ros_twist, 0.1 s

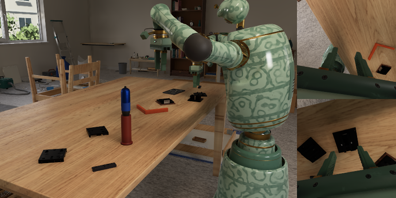R 385 -161 98, 0 0 -100, -4 100 0, 53. L 378 383 272, 0 0 -100, 79 -62 0, 44. Base. Camera -105 1426 427, 44 -86 -25, -89 -46 0

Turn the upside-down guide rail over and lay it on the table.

right_twist: {linear: {x: 0.000, y: 0.000, z: 0.000}, angular: {x: 0.00, y: 0.00, z: 0.00}}
right_gripper: {position: 0.053}
left_twist: {linear: {x: 0.000, y: 0.000, z: 0.000}, angular: {x: 0.00, y: 0.00, z: 0.00}}
left_gripper: {position: 0.044}
cmd_vel: {linear: {x: 0.002, y: 0.016}, angular: {z: 0.00}}
